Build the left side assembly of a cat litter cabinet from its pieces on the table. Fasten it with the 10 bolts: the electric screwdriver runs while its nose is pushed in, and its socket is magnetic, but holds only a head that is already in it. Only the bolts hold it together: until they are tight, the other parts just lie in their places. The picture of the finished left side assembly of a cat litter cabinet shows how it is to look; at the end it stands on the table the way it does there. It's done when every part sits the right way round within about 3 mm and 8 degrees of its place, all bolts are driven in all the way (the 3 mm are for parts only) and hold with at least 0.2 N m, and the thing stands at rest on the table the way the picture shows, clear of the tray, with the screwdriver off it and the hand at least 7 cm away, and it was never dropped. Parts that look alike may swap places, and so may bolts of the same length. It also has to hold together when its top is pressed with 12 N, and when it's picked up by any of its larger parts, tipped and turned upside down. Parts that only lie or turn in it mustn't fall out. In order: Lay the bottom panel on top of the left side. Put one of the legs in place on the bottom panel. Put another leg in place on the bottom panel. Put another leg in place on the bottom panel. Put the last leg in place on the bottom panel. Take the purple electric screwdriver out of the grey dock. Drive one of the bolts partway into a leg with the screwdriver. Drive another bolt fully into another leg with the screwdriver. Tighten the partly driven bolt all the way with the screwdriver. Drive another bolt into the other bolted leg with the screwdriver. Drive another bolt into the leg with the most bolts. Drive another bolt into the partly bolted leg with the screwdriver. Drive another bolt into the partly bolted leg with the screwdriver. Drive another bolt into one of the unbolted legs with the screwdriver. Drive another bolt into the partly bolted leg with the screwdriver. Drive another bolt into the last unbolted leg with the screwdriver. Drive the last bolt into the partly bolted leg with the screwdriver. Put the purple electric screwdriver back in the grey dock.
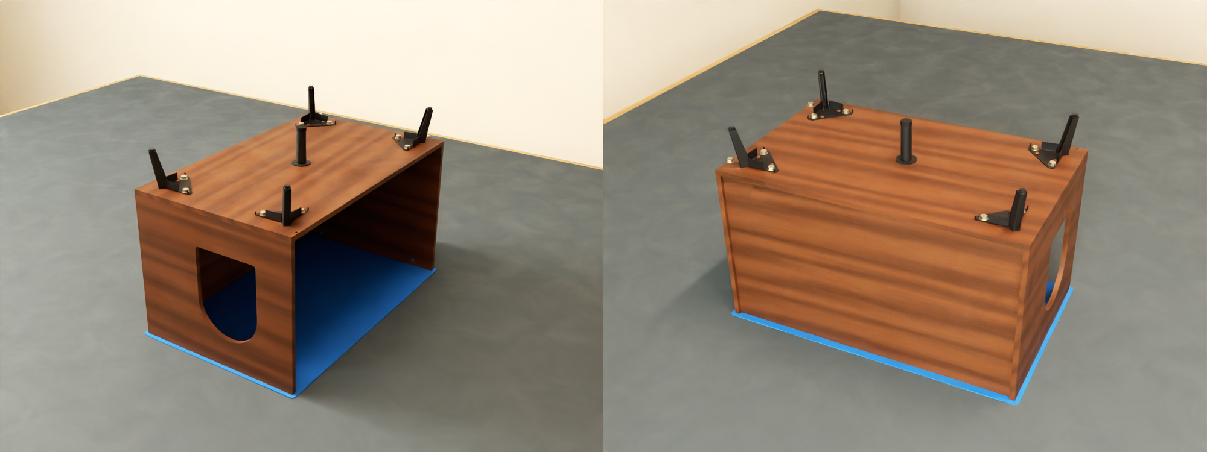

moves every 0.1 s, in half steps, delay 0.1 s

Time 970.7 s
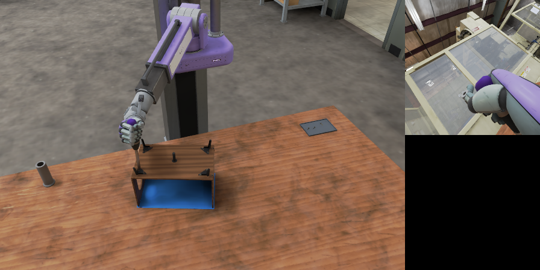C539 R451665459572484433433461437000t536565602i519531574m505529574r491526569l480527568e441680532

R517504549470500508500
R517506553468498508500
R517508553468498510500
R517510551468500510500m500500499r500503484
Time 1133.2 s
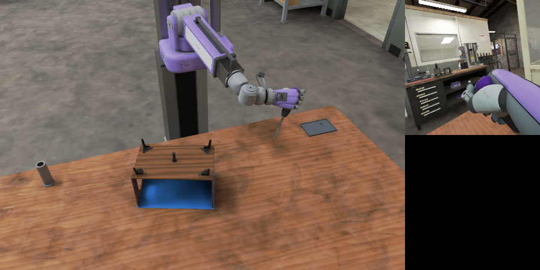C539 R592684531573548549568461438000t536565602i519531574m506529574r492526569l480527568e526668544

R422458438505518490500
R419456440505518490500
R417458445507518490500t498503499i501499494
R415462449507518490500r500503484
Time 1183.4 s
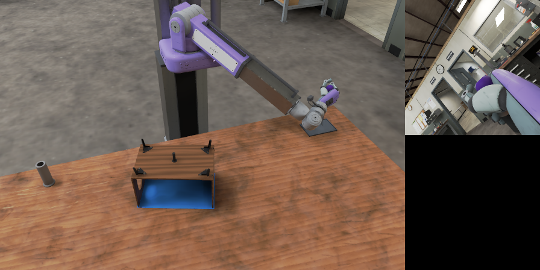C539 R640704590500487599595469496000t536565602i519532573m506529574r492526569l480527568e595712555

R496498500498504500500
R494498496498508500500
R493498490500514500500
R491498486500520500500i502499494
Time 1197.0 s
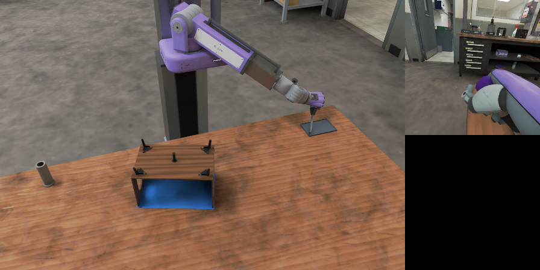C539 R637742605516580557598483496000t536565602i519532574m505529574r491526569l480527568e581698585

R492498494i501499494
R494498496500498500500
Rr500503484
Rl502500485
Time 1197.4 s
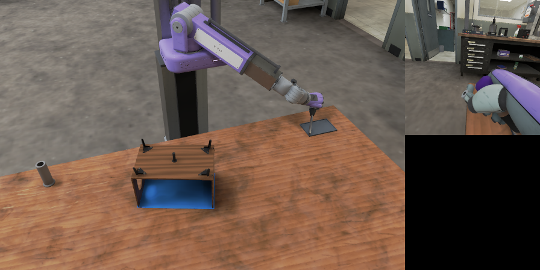C539 R635742605515581557599483498000t536565601i519532574m506529574r491526569l480527568e580698585

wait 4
Rt498503499
Ri500499494l503500485
Rm500500498
hold
hold
hold
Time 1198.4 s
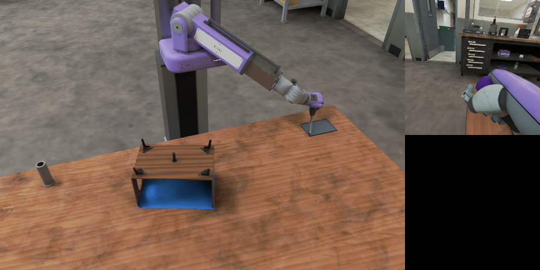C539 R635742605515581557599483498000t536565602i519532574m506529574r492526569l480527568e580698585

hold
hold
hold
Rm499500499
Ri501498494
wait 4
Rm501500499
Ri501499494
hold
hold
R488496503500494500500t499503499
R470496506500482500500
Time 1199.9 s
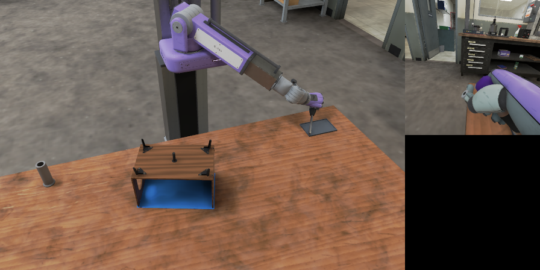C539 R635742605515581557599483499000t536565602i519531574m506529574r492526569l480527568e580698584

R466494506500480500500
R480496503
R494498500
R498500498498498500500t498503498
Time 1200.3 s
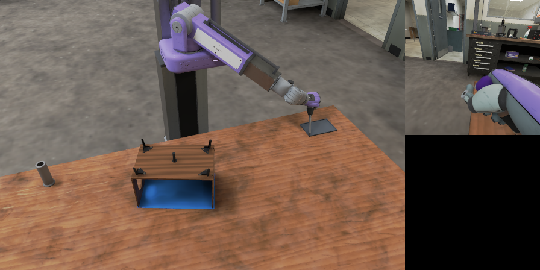C539 R630742606509580559598483508000t536565602i519531574m506529574r492526569l480527568e579698583

R498502498496500500500i501500494l503501485
R498504498494500500500
R500506500492500502500t498503498
R500510500490500503500
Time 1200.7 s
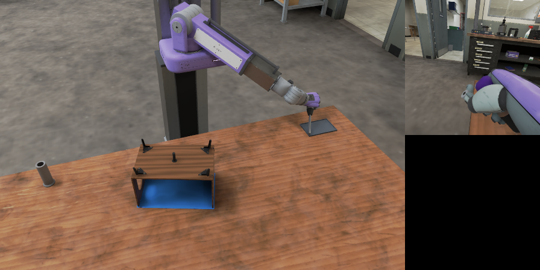C539 R630743606509582556598484509000t536565602i519532573m506529574r492526569l480528568e579698584

R500508500
R498502500496500500500
hold
Rm499500499l502500485
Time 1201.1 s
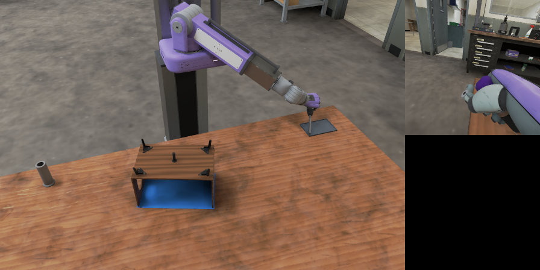C539 R630745606508584553598485509000t536565602i519532573m506529574r492526569l480527568e579698585

hold
hold
hold
hold
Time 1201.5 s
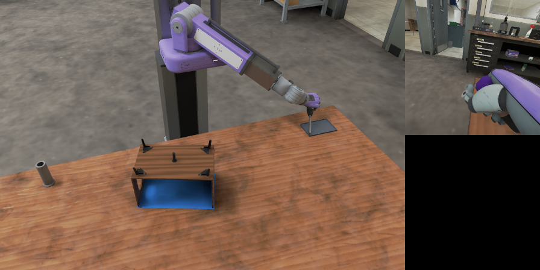C539 R630745606508584553598485509000t536565602i519532574m505529574r492526569l480527568e579698585

hold
Ri501499494m501500499
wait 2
R498496500
R498494500
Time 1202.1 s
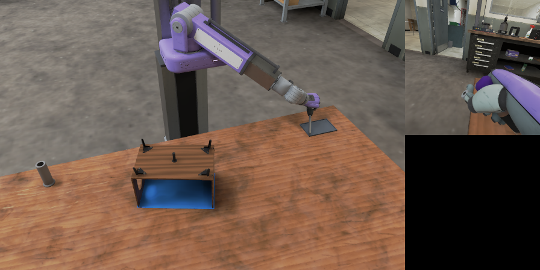C539 R630745606508584553598485509000t536565602i519532574m506529574r492526569l480527568e579698585

R498490502
R498490502
R500488502
R500476500504500498500
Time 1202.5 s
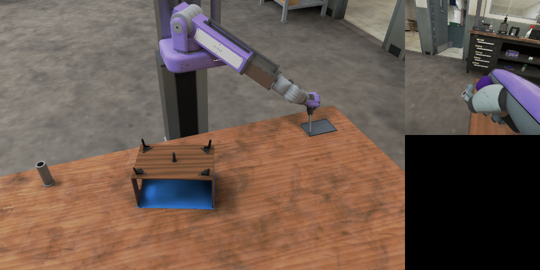C539 R631744606508584554598485509000t536565602i519532574m506529574r492526569l480527568e579697585

R498462498510500497500
R494454496516500497500
R494454494516500499500l503501485
R496468496510500499500
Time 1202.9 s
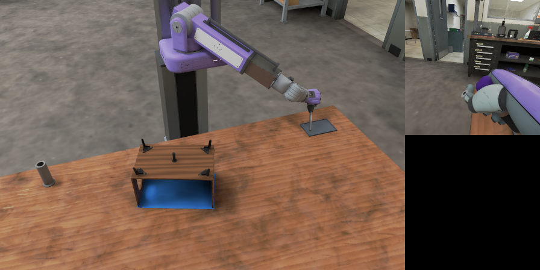C539 R630735606509578562598483507000t536565602i519532574m506529574r492526569l480527568e578693582

Rm499500499
hold
Ri501498494
hold
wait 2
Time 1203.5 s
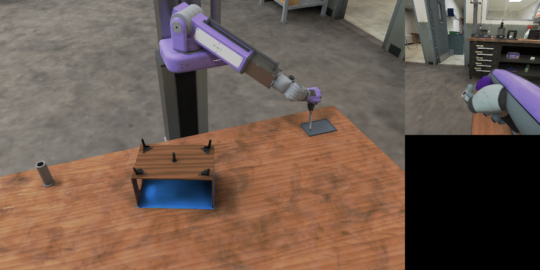C539 R630734606509577563598483507000t536565602i519531574m505529574r492526569l480527568e578693581

Rm501500499
Rl502500485
Rr500503484
hold
Rt497503499i501499494
hold
hold
hold
hold
Rl503501485
Rt498503498i501500493
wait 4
Rm499500499
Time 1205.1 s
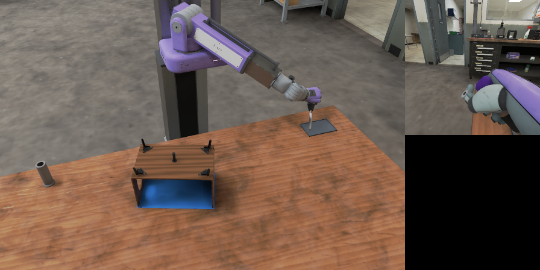C539 R630734606509577563598483507000t536565602i519532573m505529574r492526569l480527568e578693581

hold
Ri501499494
Rl502500485
hold
hold
Rm501500499
Rt499503499
hold
hold
hold
Rl503500485
Rt498503498
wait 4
R498490500
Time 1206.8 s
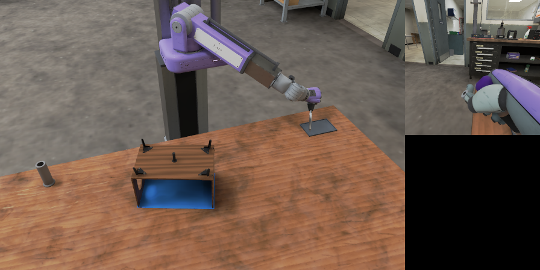C539 R630734606509577563598483507000t536565602i519532573m506529574r492526569l480527568e578693581

R498480498
R496468492500502498500
R489462479502506498500i500499494m499500499
R482460461502512498500
